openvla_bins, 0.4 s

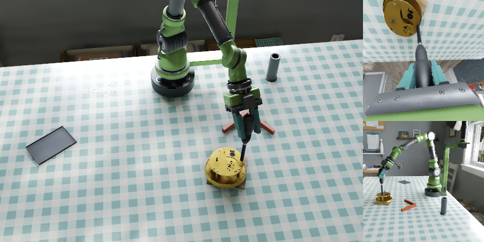R 196 30 1274, 23 94 27, 92 -30 24, 39. Camera 1974, 0 -65 -76

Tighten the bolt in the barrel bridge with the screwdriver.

128 126 126 128 128 128 79
